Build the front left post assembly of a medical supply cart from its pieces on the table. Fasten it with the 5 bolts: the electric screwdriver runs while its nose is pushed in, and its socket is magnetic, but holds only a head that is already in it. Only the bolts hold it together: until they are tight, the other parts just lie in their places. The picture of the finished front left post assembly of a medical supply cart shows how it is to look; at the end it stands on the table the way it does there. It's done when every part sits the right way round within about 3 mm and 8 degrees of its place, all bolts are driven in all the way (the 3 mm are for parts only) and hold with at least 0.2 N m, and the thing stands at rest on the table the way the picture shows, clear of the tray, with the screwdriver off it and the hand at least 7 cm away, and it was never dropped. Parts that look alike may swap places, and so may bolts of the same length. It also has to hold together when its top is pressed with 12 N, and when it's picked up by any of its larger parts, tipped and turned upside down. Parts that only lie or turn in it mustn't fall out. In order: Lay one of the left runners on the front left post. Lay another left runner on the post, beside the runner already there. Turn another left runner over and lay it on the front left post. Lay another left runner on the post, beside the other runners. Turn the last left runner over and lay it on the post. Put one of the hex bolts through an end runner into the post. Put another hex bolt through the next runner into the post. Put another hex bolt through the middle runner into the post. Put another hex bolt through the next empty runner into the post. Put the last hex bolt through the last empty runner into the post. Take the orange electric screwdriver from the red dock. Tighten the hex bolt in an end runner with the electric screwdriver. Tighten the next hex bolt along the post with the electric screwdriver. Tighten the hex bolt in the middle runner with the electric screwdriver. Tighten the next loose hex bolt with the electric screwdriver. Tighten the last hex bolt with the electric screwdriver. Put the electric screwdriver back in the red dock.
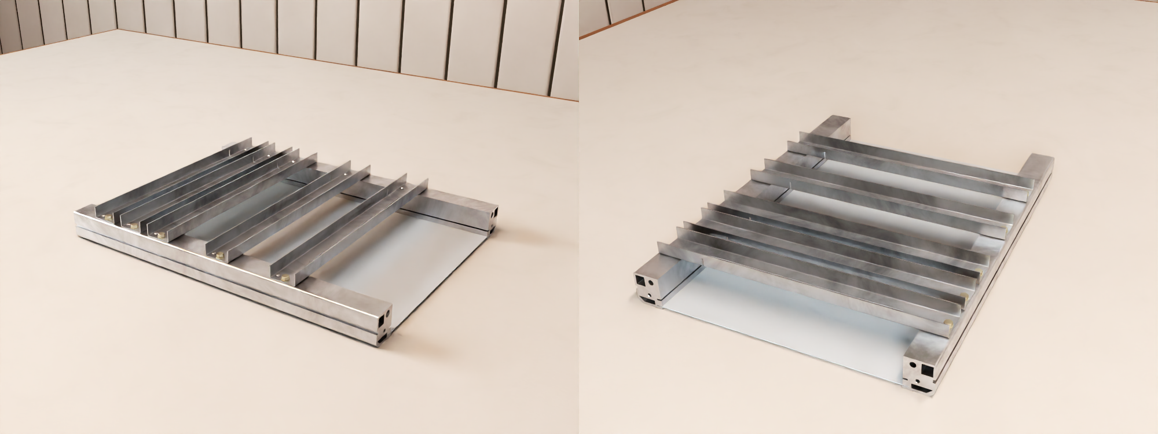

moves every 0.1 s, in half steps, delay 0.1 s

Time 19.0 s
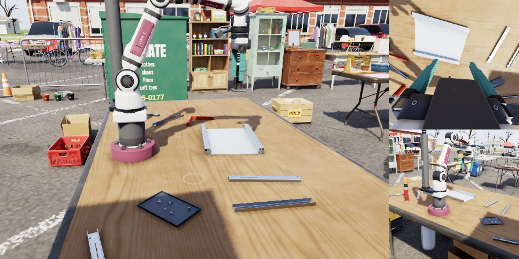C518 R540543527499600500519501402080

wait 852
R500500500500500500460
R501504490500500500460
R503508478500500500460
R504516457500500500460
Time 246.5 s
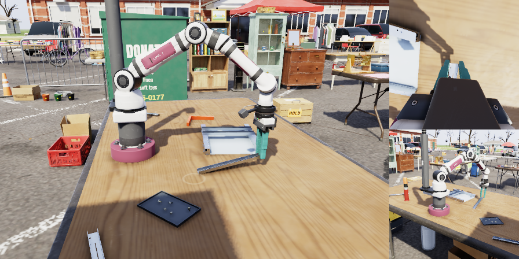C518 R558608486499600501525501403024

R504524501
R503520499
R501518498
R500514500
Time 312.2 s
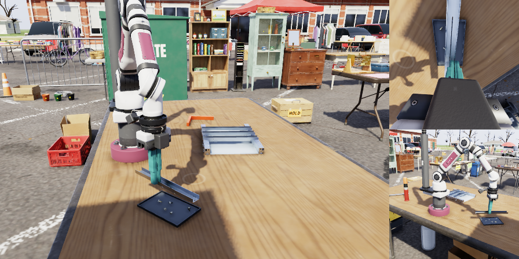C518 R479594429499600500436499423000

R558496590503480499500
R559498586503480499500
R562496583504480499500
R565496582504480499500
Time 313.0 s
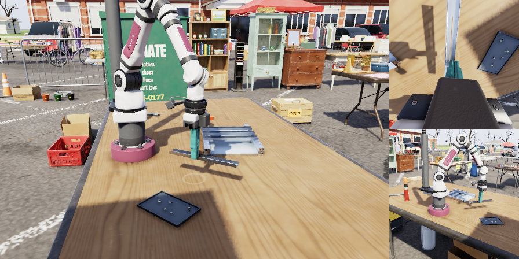C518 R503593462498600500459499409000

R562502591503480499500
R556502595503480499500
R549504597503480497500
R542506599503480497500
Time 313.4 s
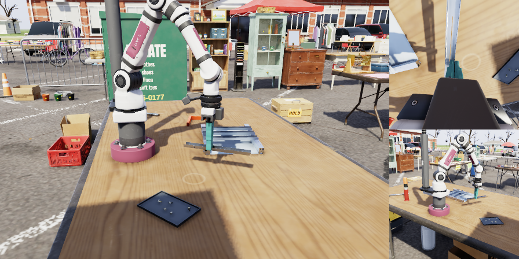C518 R514594481499600499473499404000

R539506600503480499500
R539506600503480499500
R539506600504480499500
R539506600504478499500
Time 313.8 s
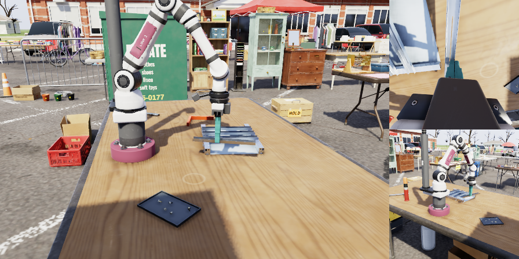C518 R522595502499600499487499401000

R540508598503478499500
R539512590503482499500
R536520574503486499500
R529526557504488499500
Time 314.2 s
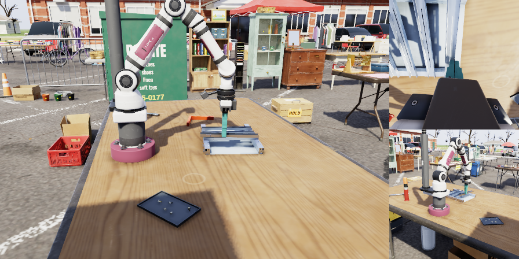C518 R530598520498600499500499400000

R519528536503492499500
R512524519503496497500
R507518509
R503512503
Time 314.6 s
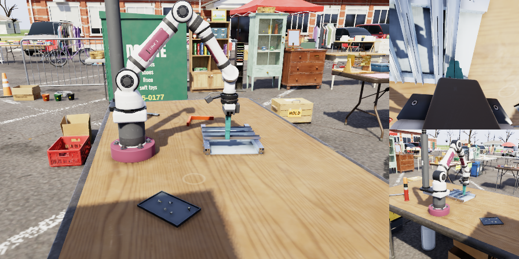C518 R532603525499600500504500400000

hold
hold
hold
hold
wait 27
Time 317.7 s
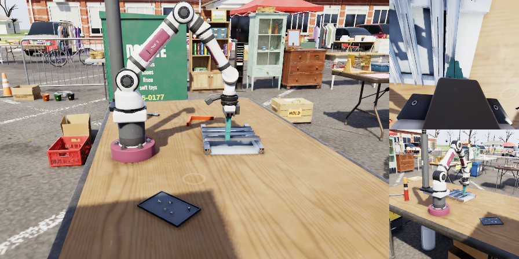C518 R533604525499600500504501400000

hold
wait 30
R498502499
R496504499
R496506499
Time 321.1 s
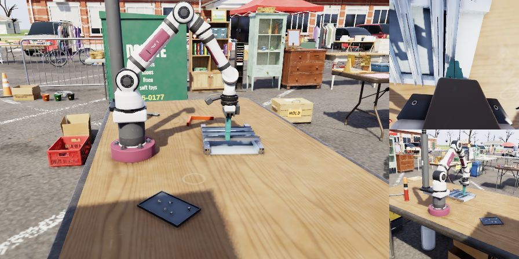C518 R532604525499600500504501400000

R498506499
R500506500
R500504500
R500504500
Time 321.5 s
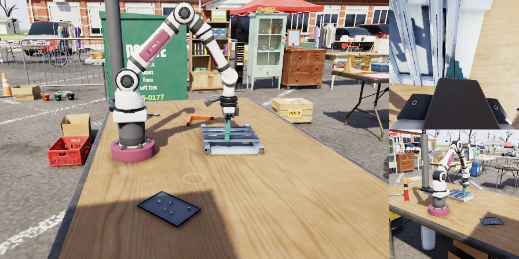C518 R532605525499600500504501400000

R500506500
R498506499
R500500500
hold
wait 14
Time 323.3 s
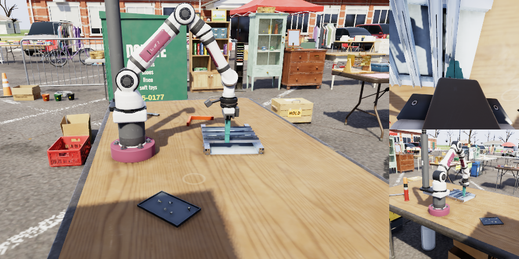C518 R532606525499600501504501400000

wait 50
R498500499500500500514
R498500499500500500510
hold
hold
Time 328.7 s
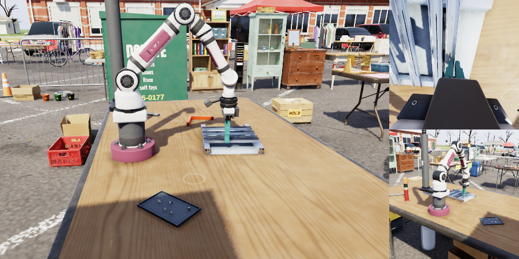C518 R532606525499600501504501400014

hold
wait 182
R500498500
R502494501
R502486501
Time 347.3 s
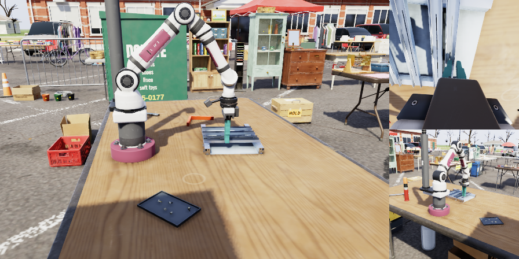C518 R532605525499600501504501400010

R501476498
R495470502
R488466515
R478466533499502502521
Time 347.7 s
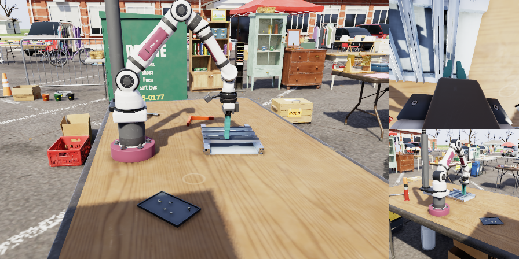C518 R531599526500600501504501400010

R465472551499506502500
R454480567500508500500
R445484578500508500500
R442488583501508503500
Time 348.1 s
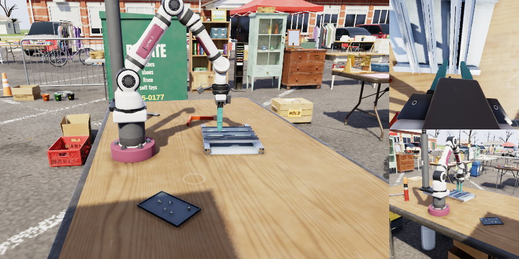C518 R522594539500600499499499400031

R438492587501508503500
R438494587502508501500
R438496587504508501500
R438498587503510503500
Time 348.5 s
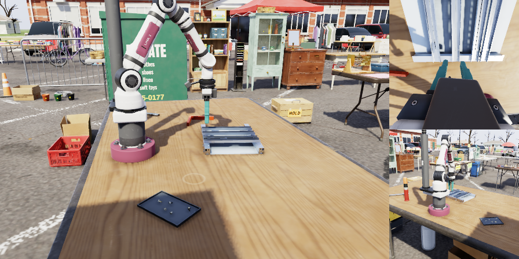C518 R508593559500600499492499400031

R437500584503510503500
R436502586504508501500
R436502586504508501500
R436502588501508503500
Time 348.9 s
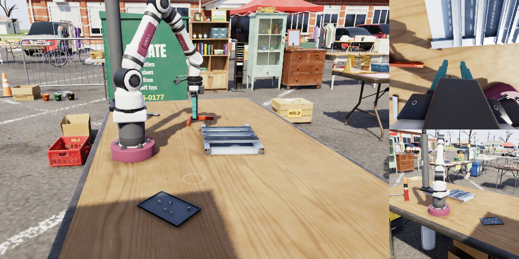C518 R496593575501600499486499401031

R436502586501508503500
R438502587503510503500
R440504589503510503500
R438506589504508501500
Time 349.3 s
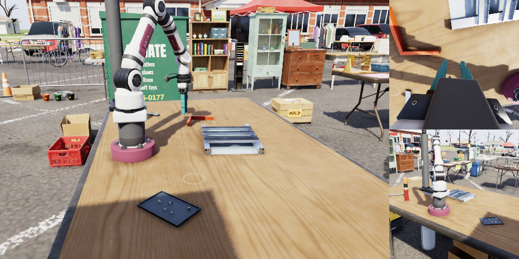C518 R483593593500600498480498402031

R436508588504508501500
R438508587504508501500
R438510587503510503500
R437510584503510503500
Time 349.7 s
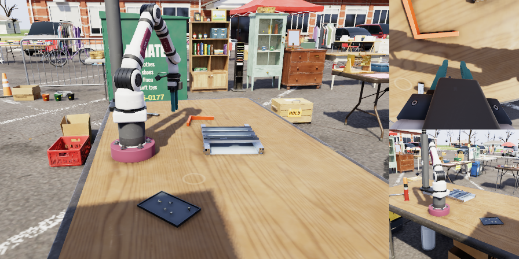C518 R470595610500600499474499403031

R439510585502508501500
R440510587502508501500
R440512589504508501500
R440514587504508501500
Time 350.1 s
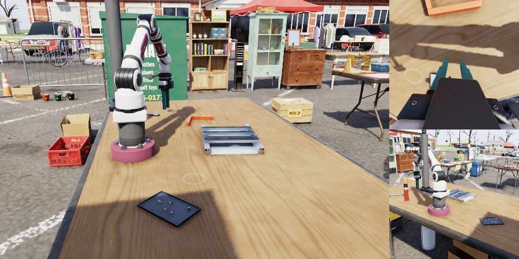C518 R457597628500600498468499405031

R441516585504508501500
R447520579504508501500
R456524565504506501500
R469530546502504501500
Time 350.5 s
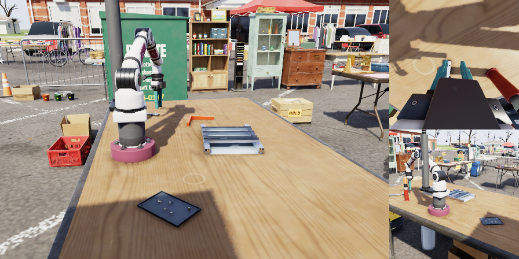C518 R446601644500600499463499407031

R481532530
R490530516504502501500
R495524507
R499514502
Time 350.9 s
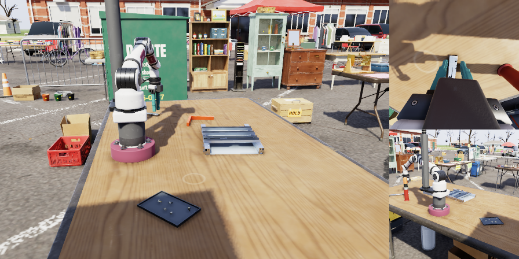C518 R444607647500600500461500408031

hold
hold
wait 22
R500502500
R499506502
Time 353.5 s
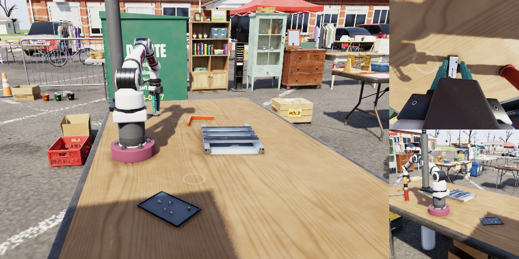C518 R444607647500600500461500408031

R499510504
R499516504
R499520502
R499520502
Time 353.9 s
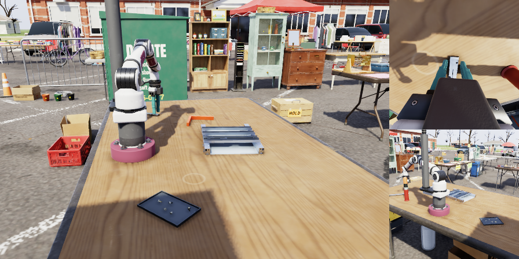C518 R443610648500600500461500408031

R500518500
R500512500500500500500
R500508500
hold
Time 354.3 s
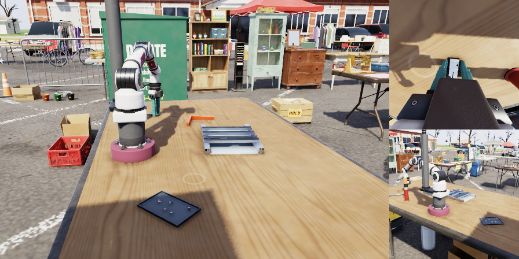C518 R443613648500600500461500408031

hold
R500500500500500500469
hold
hold
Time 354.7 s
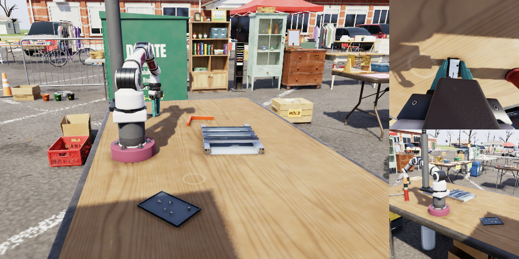C518 R443613648500600500461500408023

hold
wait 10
R501494496
R507486492
R522478480
